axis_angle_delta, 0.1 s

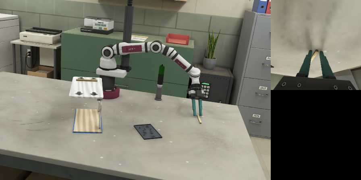R 129 591 16, 47 20 -86, -40 92 -1, 26. Camera 1778 473 669, -94 -15 -32, -19 98 9

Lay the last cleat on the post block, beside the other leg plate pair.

position: 0.0 0.0 0.0; rotation: 0.09 0.33 -0.94 0.1; gripper: 0.7
